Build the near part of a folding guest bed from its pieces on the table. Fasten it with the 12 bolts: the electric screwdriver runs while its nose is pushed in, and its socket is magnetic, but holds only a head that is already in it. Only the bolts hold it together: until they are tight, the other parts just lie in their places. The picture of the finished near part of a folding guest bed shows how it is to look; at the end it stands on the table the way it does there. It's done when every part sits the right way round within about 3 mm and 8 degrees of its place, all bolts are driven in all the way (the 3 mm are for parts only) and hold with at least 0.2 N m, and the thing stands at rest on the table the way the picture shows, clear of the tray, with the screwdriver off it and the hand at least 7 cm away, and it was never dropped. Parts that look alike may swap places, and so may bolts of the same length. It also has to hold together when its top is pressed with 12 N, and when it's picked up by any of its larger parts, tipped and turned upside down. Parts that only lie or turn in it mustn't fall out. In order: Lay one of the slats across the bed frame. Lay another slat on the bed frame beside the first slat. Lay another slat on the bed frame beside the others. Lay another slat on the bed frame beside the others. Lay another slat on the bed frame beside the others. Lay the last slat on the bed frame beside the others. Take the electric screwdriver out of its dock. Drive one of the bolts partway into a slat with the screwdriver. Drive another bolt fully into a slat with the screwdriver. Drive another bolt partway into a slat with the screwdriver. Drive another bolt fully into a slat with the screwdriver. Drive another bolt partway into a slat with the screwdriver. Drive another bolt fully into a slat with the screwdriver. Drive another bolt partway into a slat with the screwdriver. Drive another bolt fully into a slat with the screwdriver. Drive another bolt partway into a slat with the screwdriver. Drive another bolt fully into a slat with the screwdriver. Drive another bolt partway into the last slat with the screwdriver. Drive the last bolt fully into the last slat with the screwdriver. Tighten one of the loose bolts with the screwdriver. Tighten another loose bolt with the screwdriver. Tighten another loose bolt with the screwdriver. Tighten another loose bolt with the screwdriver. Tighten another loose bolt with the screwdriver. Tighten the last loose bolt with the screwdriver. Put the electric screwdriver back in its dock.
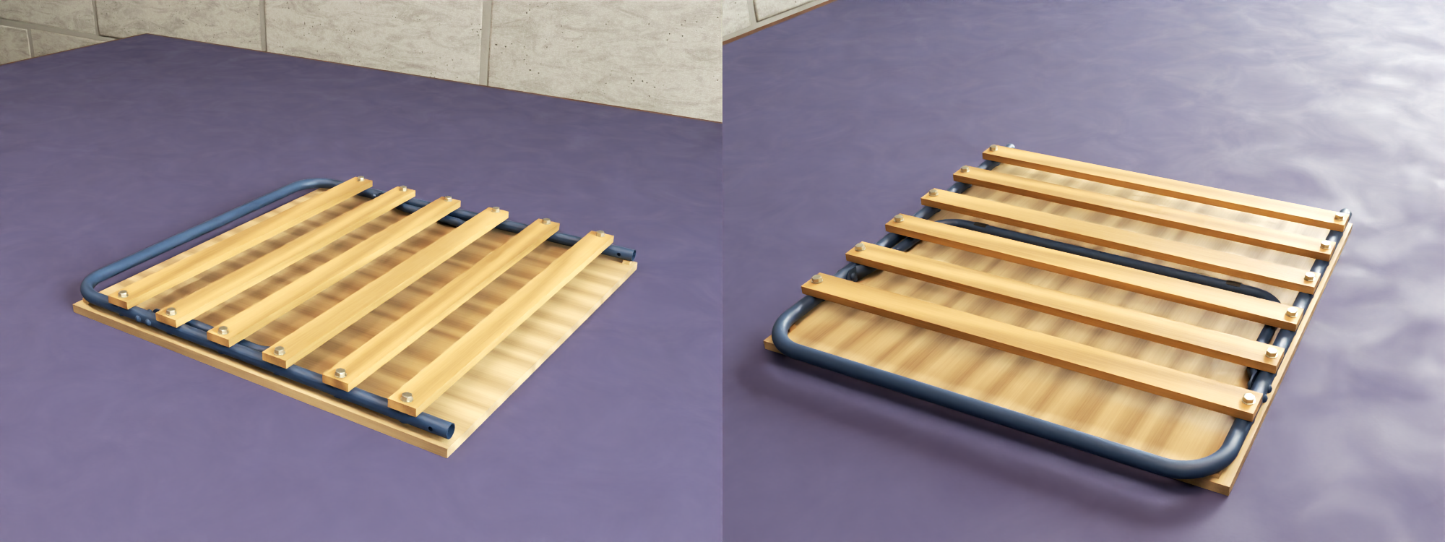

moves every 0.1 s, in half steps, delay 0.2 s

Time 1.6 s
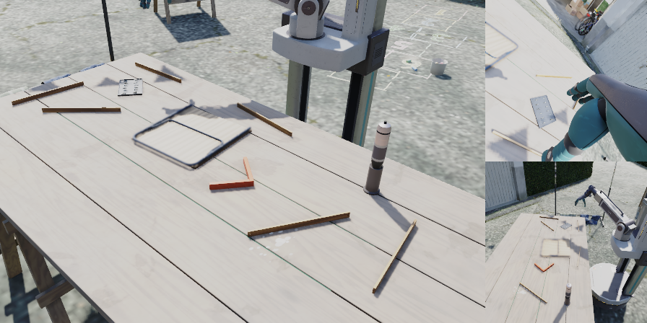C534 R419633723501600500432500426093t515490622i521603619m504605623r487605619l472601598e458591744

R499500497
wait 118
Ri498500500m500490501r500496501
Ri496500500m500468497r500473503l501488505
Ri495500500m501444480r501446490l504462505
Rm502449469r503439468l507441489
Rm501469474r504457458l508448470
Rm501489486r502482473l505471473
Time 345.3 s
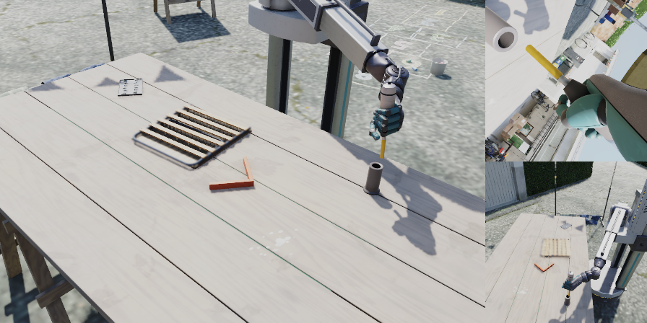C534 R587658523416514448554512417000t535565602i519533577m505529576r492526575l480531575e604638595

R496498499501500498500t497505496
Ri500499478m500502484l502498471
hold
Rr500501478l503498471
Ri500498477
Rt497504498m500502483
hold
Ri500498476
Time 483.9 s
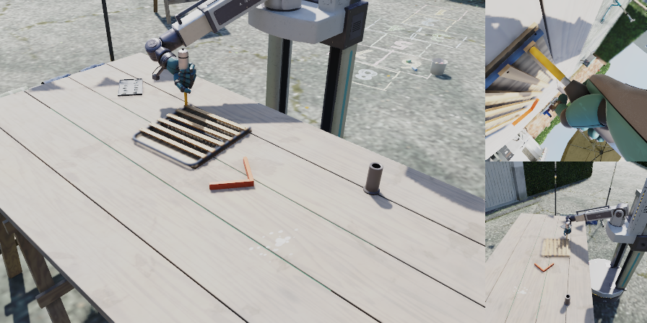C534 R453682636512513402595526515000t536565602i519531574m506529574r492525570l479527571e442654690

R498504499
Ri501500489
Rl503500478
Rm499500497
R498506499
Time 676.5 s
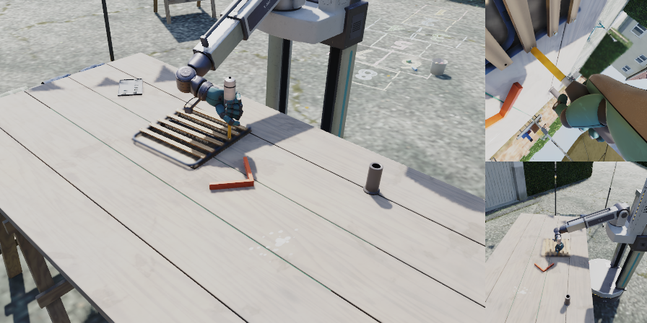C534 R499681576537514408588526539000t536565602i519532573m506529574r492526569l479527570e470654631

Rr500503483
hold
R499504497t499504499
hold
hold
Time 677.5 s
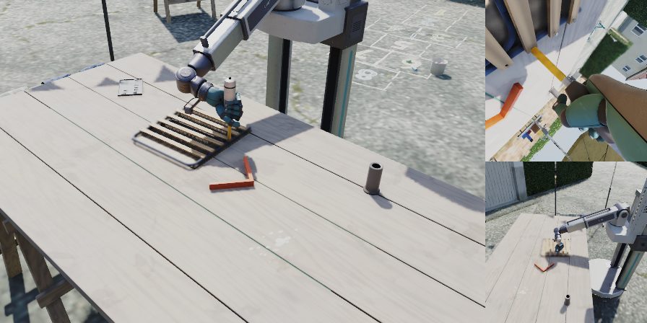C534 R499682576537515408588526539000t537565602i519532573m506529574r492526569l479527570e470654631

Rm500501499
Rr499503483
R497500501
R497498501
R504500499500500506500
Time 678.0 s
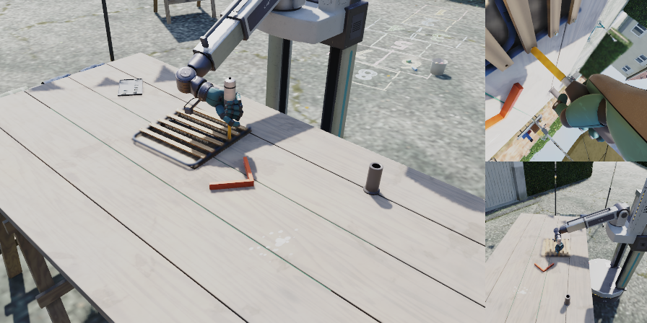C534 R499682576537515408588526539000t537566601i519531574m506529574r492526569l479527570e470655631

R513504494507500515500
R519506488513500524500m500500499
R520506486516500527500t497503498r500503483
R522506486516500527500
R520506486518500527500m499499499
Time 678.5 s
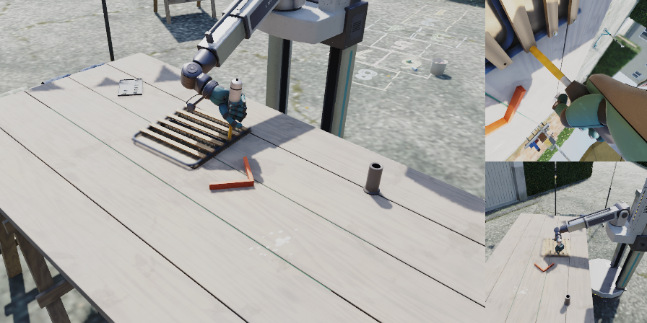C534 R502683575534525409584535541000t537566601i519531574m506529574r491526569l479527570e474650629

R521510488517500529500t498503499
R518514489519500530500
R513510494516500522500m500500499
hold
R499500502m501500499
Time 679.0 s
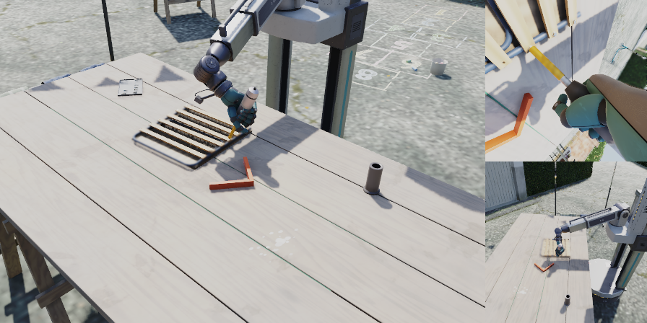C534 R507687571526545415574548548000t536565602i519531574m505529574r492526569l479527570e485642623

Ri500500491
hold
hold
hold
hold
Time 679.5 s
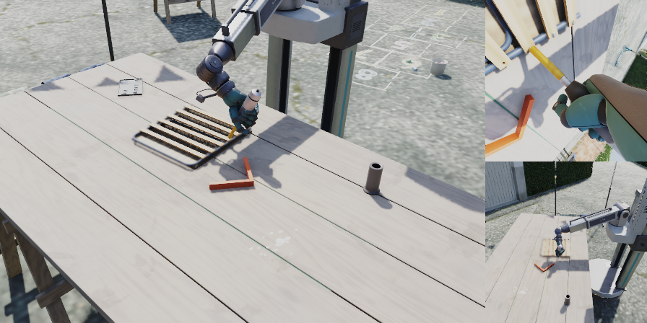C534 R507688571525547415573548548000t536565602i519531574m506529574r492526569l479527570e487641621

Ri501500491
Rm500500498r500503483
hold
hold
hold
hold
hold
Rt498504498
hold
hold
hold
Rm500500499
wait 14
R497488501i502500491
R495472502500502500500r501503484
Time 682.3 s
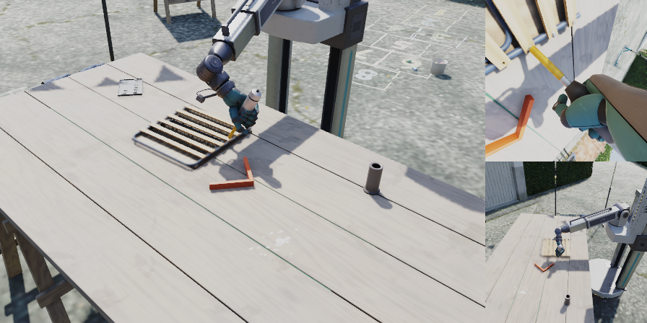C534 R507688571525547415573548548000t536565602i519531574m506529574r492526569l479527570e487641621

R483458513500506500500
R462448531496516501500i501500491
R444446546494524500500t498504498
R432450555492530499500
R427458559492532499500r500503484
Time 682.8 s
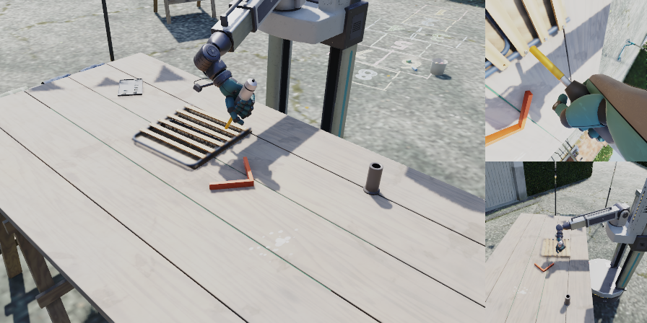C534 R502679575518546413576550541000t536565602i519531574m506529574r492526569l479527570e486635626

R423464562493534502500
R421470564493534502500l504502477
R419472563492532499500r499503484
R417476558492532499500
R411478550493532502500i500500491l503501477
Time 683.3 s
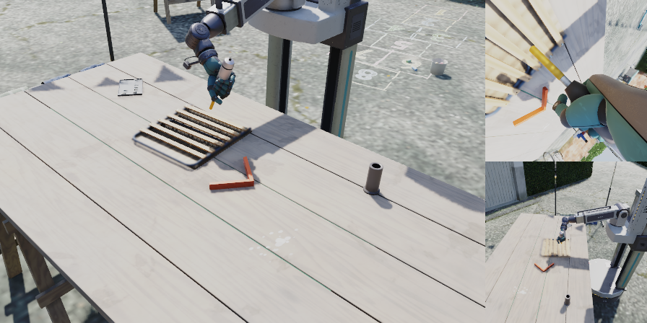C534 R482669591492539408584552514000t536565602i519531574m506529574r492526569l479527570e480628649

R407482544493532502500m499500499
R403484543494530500500
R403486543494530500500
R405488543494530500500
R408490545494530500500
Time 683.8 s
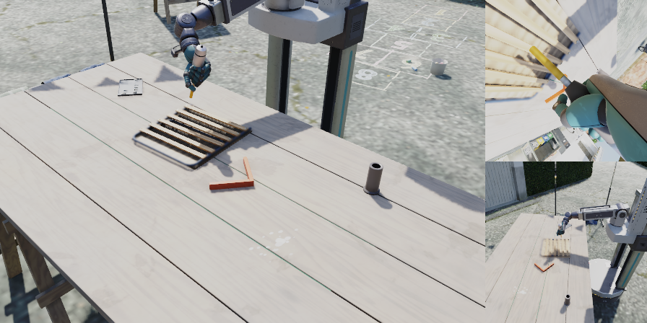C534 R458664604467532411585552487000t536565602i519531574m505529574r491526569l479527570e471626666

R412494548493530502500i501500491m501500499
R412496552493528502500
R415498557494528500500l503501477
R415498562494530500500
R418498565494530500500
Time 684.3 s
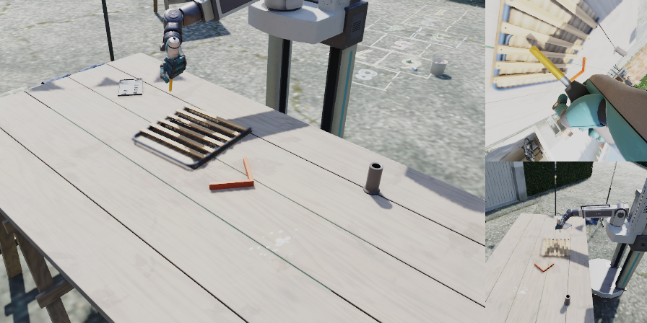C534 R434662617446525420578550463000t536565602i519531573m506529574r491526569l479527570e462627678

R420500566494528500500
R424502567496528501500r500503483
R429504571496528501500
R432504576494530500500
R434506581494530500500
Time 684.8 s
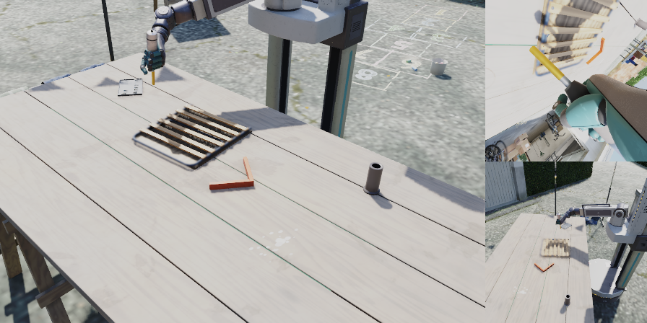C534 R413662635427520434566548442000t536565602i519531573m506529574r492526569l479527570e454629691

R438510582494530500500
R442512583494530498500
R445514585494530498500
R449516586494530500500
R453520587494530500500
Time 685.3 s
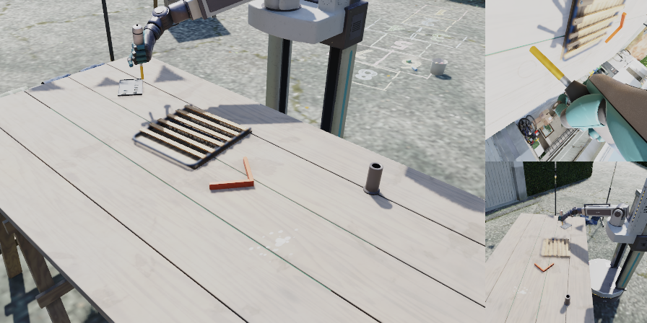C534 R396664657413516454548543424000t536565602i519531573m506529574r492526569l479527570e450633705

R458522591494532500500
R464524591494532498500
R468528593492532497500
R472532592492532499500
R479536592494532500500
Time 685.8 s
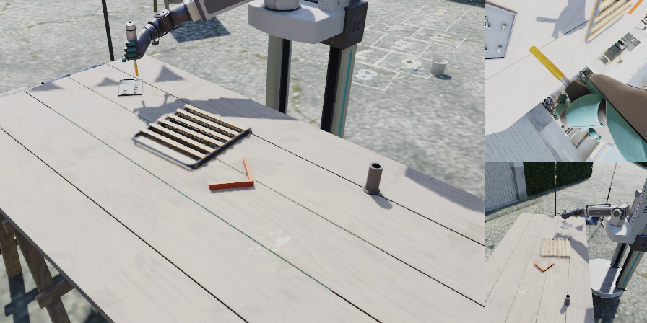C534 R385669681403513478526537411000t536565602i519531573m506529574r492526569l479527570e449639719

R484540590494532498500
R488540583494532498500
R491540569494528498500
R496536549496520499500
R499526534497514497500
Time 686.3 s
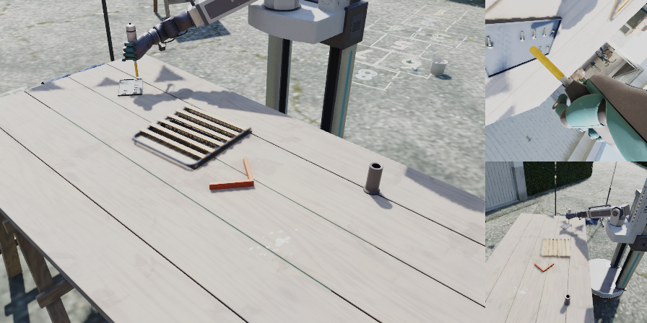C534 R380678706401512504500530405000t536565602i519531573m506529574r492526569l479527570e451648730

R499516521499510497500
R498510512
R498506506501504498500
hold
R501500498499502497500
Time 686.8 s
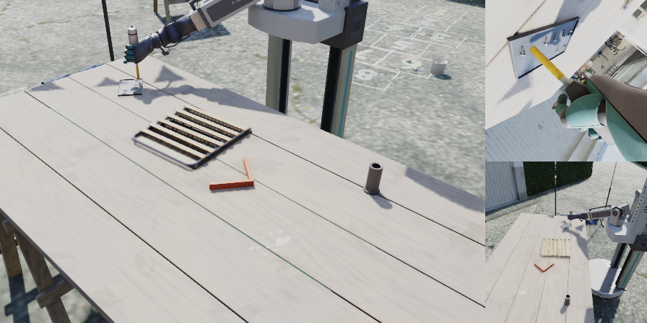C534 R379683714402512513491528404000t536565602i519531573m506529574r492526569l479527570e453654733

Rr501503484
Rm499499499
hold
hold
Rr500503484
hold
Rm501500498
R501500498499500497500
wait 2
Rr499503484
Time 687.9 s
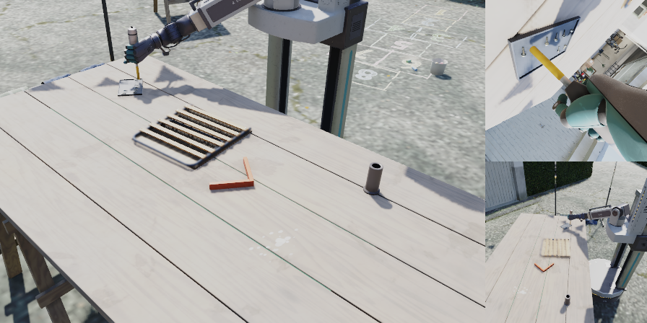C534 R380684714402513514490527404000t536565602i519531573m506528574r492526569l479527570e453654733

hold
Rm500501499
hold
Ri502500492
hold
R494500500
R486500504m500500499
R481500506499498497500i501500492
R483500507
R488502504
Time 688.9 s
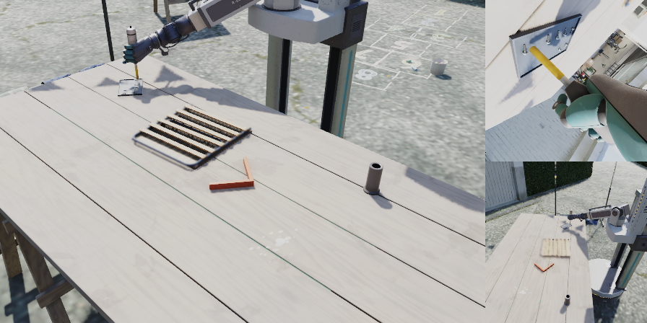C534 R378684714402513514490527404000t536565602i520531574m506529574r491526569l479527570e452654734

R493506502r500503484
R498508499
R499508497i500500492
R501506498
Rm500499499l504502477
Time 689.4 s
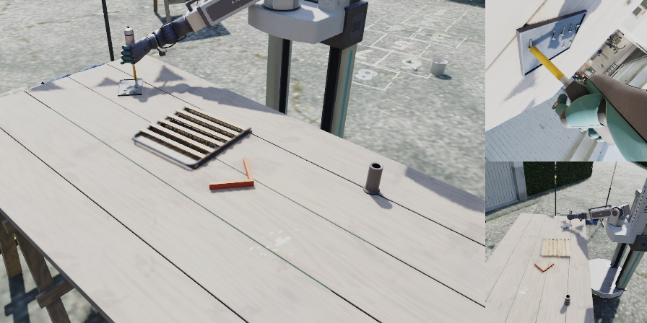C534 R376685716402513513491526404000t536565602i519531574m506529574r492526569l479527570e449656735

hold
R499502497
hold
hold
Rl503501477
Rm500500499
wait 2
R499500497500498500500
R496500492499486502500r501503483
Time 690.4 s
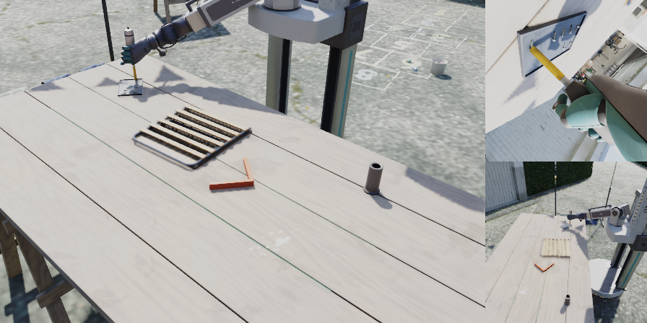C534 R376686715402514513491526404000t536565602i519532574m506528574r492526569l479527570e449656735

R494500487499476502500
R493502485500468500500i501500492
R493502485500464500500m500501499
R493500485500462500500
R493500485499462502500
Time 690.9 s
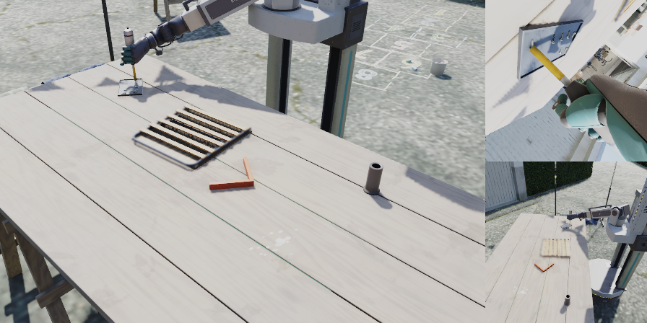C534 R375686712401514495508526404000t536565602i519532573m506529574r492526569l479527570e445656739

R493502483499462502500r500503484
R495502484500462500500
R495500484500462500500m500500499
R495500484497462501500
R497500484497462501500r499503483
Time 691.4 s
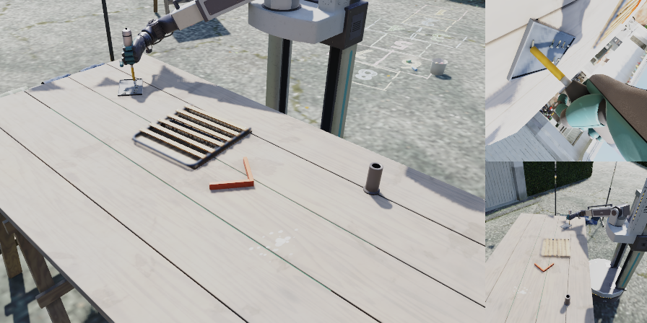C534 R375686707408515463539526412000t536565602i519532573m506529574r492526569l479527570e434657746

R497500484499462502500
R499500485499460502500t498503498
R499502485500460500500
R500502487500462500500m500499499
R500500487499464502500
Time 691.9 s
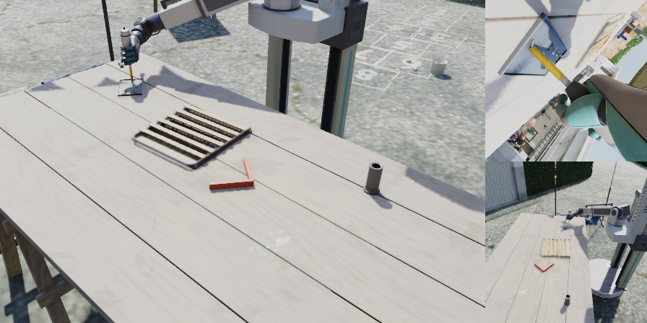C534 R376685703426514435566526430000t536565602i519532573m505529574r491526569l479527570e419658751

R500500487497466501500
R500500487498468499500
R502502488500470500500i501499492
R501500490499472502500r500503484
R501500492499476502500m500500499
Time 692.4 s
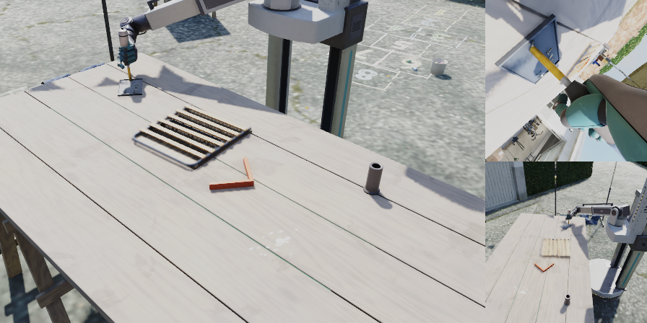C534 R377685700448514416584525452000t536565601i519532573m505528574r491526569l479527570e405659752

R500500494497480501500
R499500496497488501500
hold
R499500497500498500500
Rl503501477
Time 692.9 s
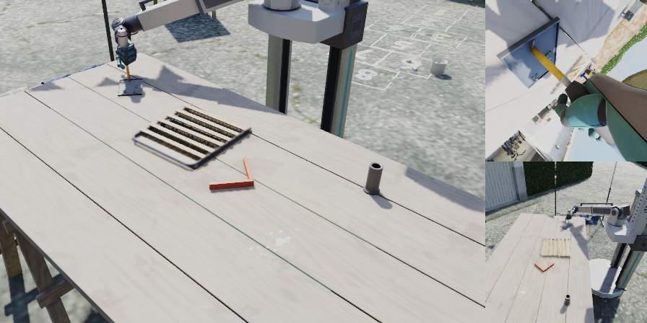C534 R378685698462513408591525466000t536565601i519531573m505529574r492526569l479527570e396659751

R499502497
hold
Rm500501499
hold
Rr501503484
hold
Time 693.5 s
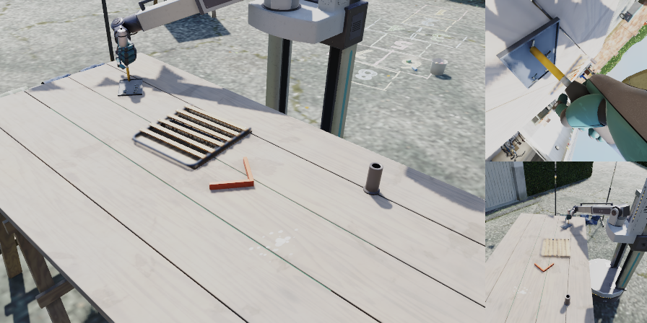C534 R378685698463514408591525467000t536565601i519531573m505529574r492526569l479527570e396659750

hold
Ri501500492m500500499
hold
hold
Rr500503483
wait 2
R498496499499504502500m500499499
R497488503499512502500
R497488508499522502500r499503484
R499492510500530500500t498502499
R498496512500536500500l503502477
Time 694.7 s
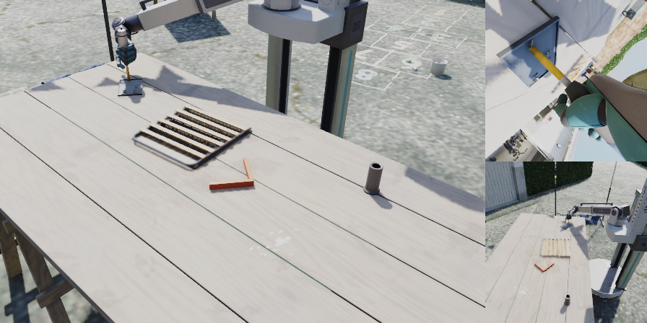C534 R378685699459513410589526464000t536565601i519531573m505529574r492526569l479527570e398659751

R495496513500538500500
R496498511503538499500
R497498509503538499500m500500499
R497498509503538499500t498503499
R496498511502538501500
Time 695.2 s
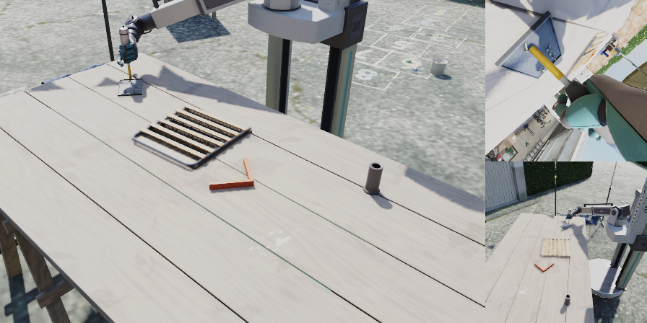C534 R376684702434513426574526438000t536565602i519531573m505528574r491526569l479527570e412657753

R496498511502538501500
R497498509501536498500r500503483
R495498507501536498500
R495498509503538499500
R495498509503538499500m500501499
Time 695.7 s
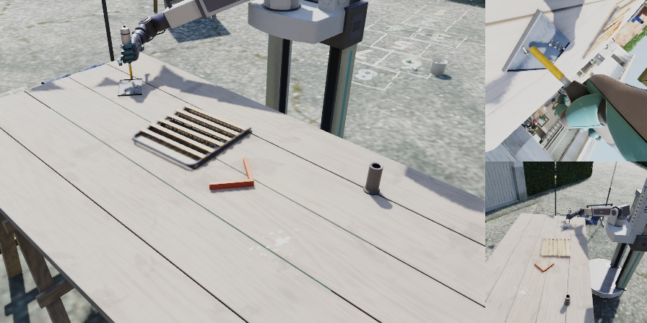C534 R374684706413513452550526417000t536565602i519531573m505529574r491526569l479527570e426656750

R495498509503538499500t498504498
R495498507500538500500
R495500509500538500500
R493500508503536499500
R494498506503536499500
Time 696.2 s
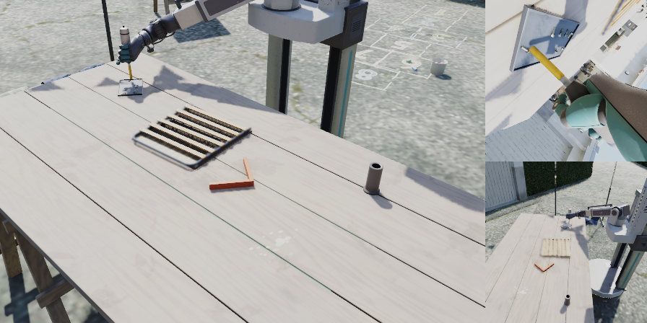C534 R372684710402513483520526406000t536565602i519531573m505529574r492526569l479527570e437655743

R494498504501530498500
R497500503501524498500
R497504501501514498500m500500499
R500508500501506498500
R501508498
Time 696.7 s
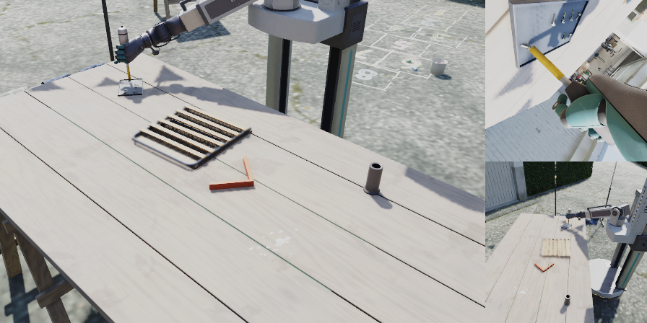C534 R370684713401514511493526404000t536565602i519531573m505529574r492526569l479527570e443655734

R501508498m501499499r501503484
hold
R499502497t498504497
R496502494500490500500m500500499
R495500490500478500500
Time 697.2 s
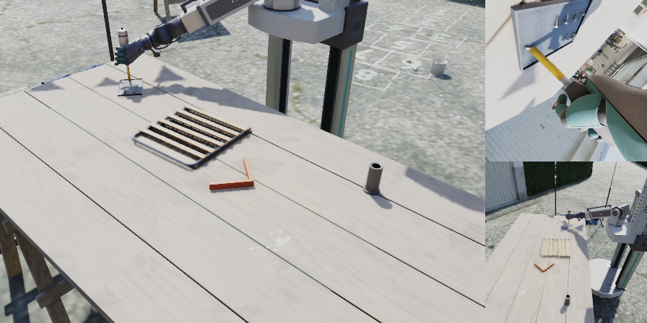C534 R370685714402514513491526404000t536565602i519531573m506529574r492526569l479527570e443656733

R494500487500468500500i501500493
R493502483500464500500r500503483
R493502483500462500500t498503499m499500499
R495502484500460500500
R494500485500460500500
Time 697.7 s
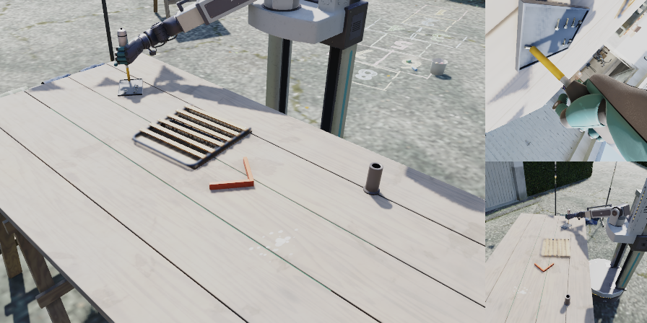C534 R369685711401514494510526404000t536566601i519531573m506529574r492526569l479527570e438657739

R494502485500460500500r499503484
R495502484498460499500
R497502484498460499500
R497500484500460500500
R499500485499458502500
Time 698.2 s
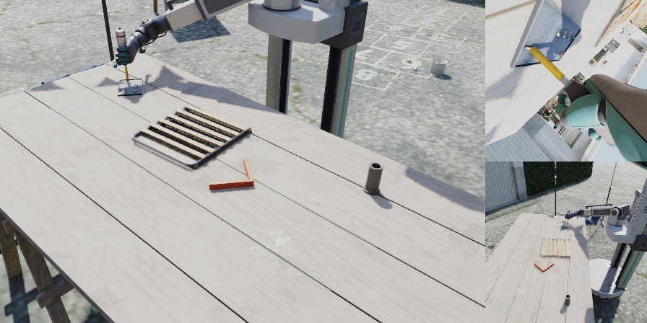C534 R369686706409514460542526413000t536565602i519531574m505529574r491526569l479527570e425658746

R499502485499458502500m501500500
R501502485498460499500
R501502485500460500500
R502502488500462500500m500500499r500503483
R502502488500464500500
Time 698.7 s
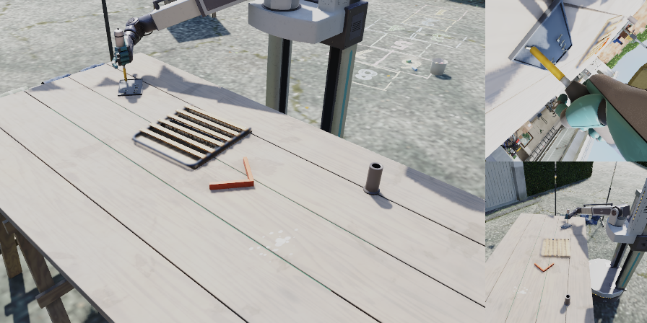C534 R370685701429514431570526433000t536565602i519531574m506529574r491526569l479527570e410659751

R501500490498464499500
R501500490497466501500
R503502492499470502500
R499502496500478500500
R494502500500488500500
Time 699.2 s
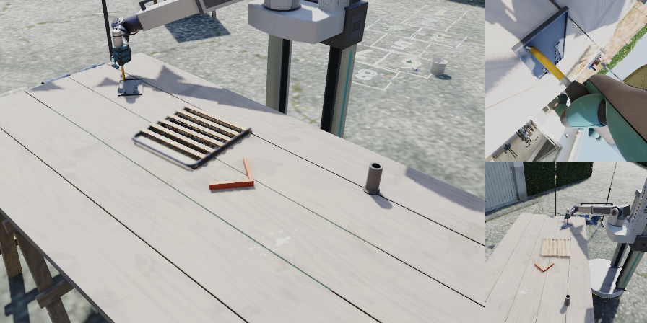C534 R372685698454514412587526458000t536565602i519531574m506529574r492526569l479527570e395659751

R496500501
R499500502r501503483
R499500497
R496502494
hold
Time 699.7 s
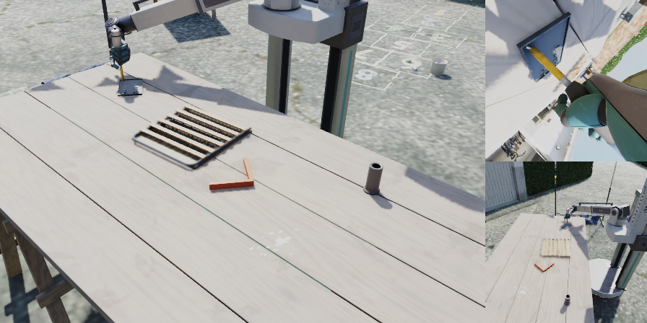C534 R372685698463514408591526467000t536565602i519531574m506529574r492526569l479527570e390660750

R499502497
R500500500l503501477
hold
Rr500503483
Rm499501499
hold
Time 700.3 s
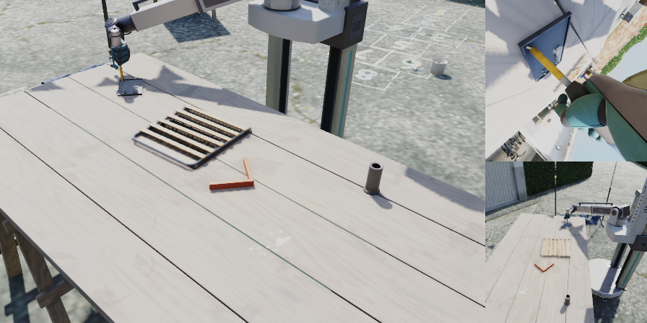C534 R372685698463514408591526467000t536565602i519531574m506529574r492526569l479527570e390660750

hold
Rm500500499
Ri501501492
hold
Rr499503483
hold
Rt497503499m501499499
hold
R501500498
R503492497501498503500
R506482496504498506500i500500492
R512480489511496512500r500503484
R520484486519494517500
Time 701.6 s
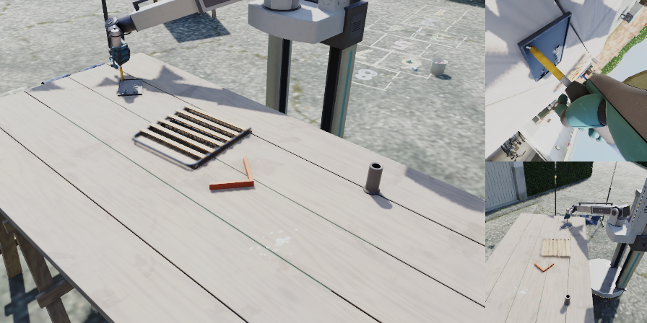C534 R372685698463514408591527468000t536565602i519532574m506529574r491526569l479527570e390659750

R527490482524492523500i501500492
R529494483526492524500
R529500483528492524500t498504498
R529504484528492524500
R529510484528492524500
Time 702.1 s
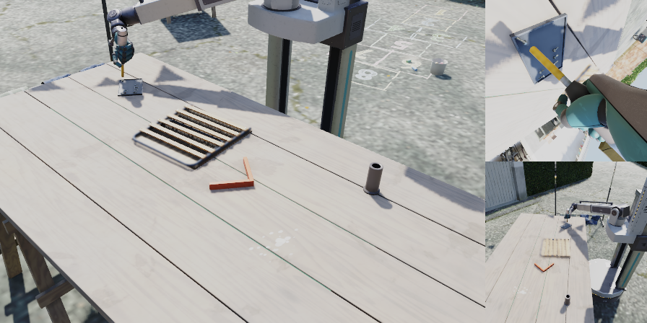C534 R378683695465522409586546478000t536565602i519532574m506529574r492526569l479527570e397649744

R529514484528492524500m499500499
R525518488528492524500
R525520490526494524500r501503483
R525526490528494524500
R524532491528492524500
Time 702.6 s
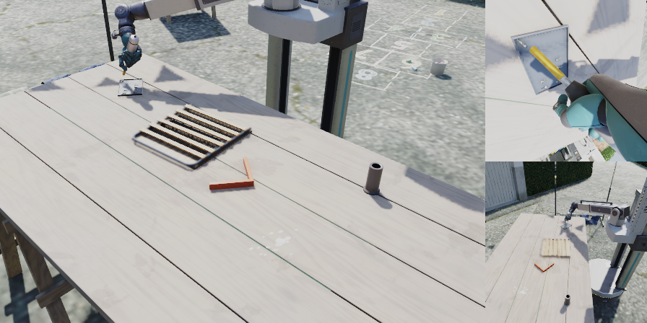C534 R385686691465534413574568497000t536565602i519532574m505529574r492526569l479527570e408642734

R522538493528492522500t499503497i501499491
R521540495526494522500m501500500
R518536496523494519500r500503483
R513528498518496515500l504502477
R509520499513498511500t498503499
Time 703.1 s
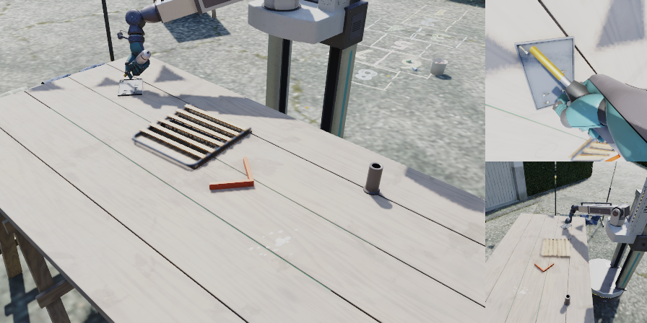C534 R391696689461545419556581518000t536566601i519531573m505529574r492526569l479527570e421643725

R507514498510498508500
R505508498508498503500m500501499
R503504497506500502500l503501477
Rt498503499r499503483
Ri502500492
